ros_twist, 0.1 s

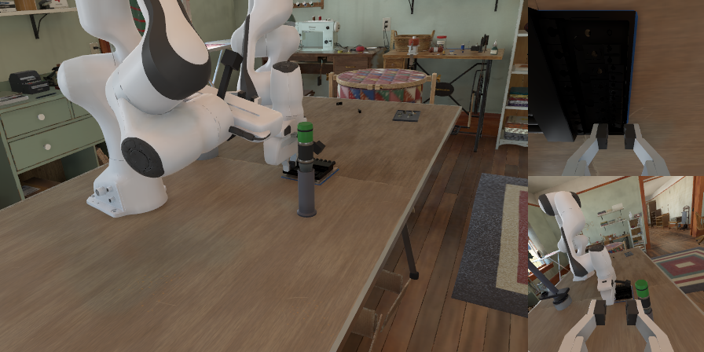R 443 -391 1071, 2 100 8, 97 0 -26, 21. L 357 -55 798, 0 1 -100, -6 -100 -1, 17. Camera 875 -1063 1251, -47 79 -39, 87 49 -6

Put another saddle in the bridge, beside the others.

right_twist: {linear: {x: 0.000, y: 0.000, z: 0.000}, angular: {x: 0.00, y: 0.00, z: 0.00}}
right_gripper: {position: 0.021}
left_twist: {linear: {x: 0.005, y: 0.002, z: 0.086}, angular: {x: 0.00, y: 0.00, z: 0.00}}
left_gripper: {position: 0.017}
